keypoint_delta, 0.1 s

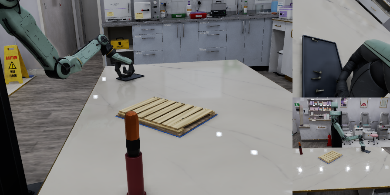R -140 432 1677, 4 100 1, 99 -4 13, 0, tips 22 48 128, 25 63 131, 8 53 80, -13 50 71. Base. Camera 445, -2 32 95, 100 5 0

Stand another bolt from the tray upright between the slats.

R502488495500499502500499501t500501499i500498499m500499501r500499501 B500500500
